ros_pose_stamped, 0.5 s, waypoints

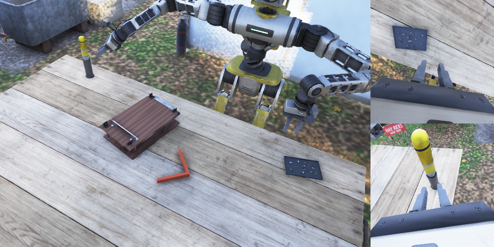R 292 -753 161, 32 -70 -64, -91 -42 0, 26. L 400 260 182, 1 0 -100, 17 -99 0, 29. Base. Camera 1273 182 921, -66 -28 -70, -44 90 6
right_pose: {position: {x: 0.2924, y: -0.7527, z: 0.1605}, orientation: {x: 0.763, y: -0.489, z: 0.354, w: 0.229}}
right_gripper: {position: 0.0259}
left_pose: {position: {x: 0.4005, y: 0.2602, z: 0.1815}, orientation: {x: 0.996, y: 0.087, z: 0.002, w: 0.001}}
left_gripper: {position: 0.0294}
base: {forward: 0.0000, left: 0.0000, turn_left: 0.000}

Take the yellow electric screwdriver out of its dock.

right_pose: {position: {x: 0.2971, y: -0.7621, z: 0.1563}, orientation: {x: 0.764, y: -0.488, z: 0.355, w: 0.229}}
right_gripper: {position: 0.0299}
left_pose: {position: {x: 0.4005, y: 0.2601, z: 0.1815}, orientation: {x: 0.996, y: 0.087, z: 0.003, w: 0.001}}
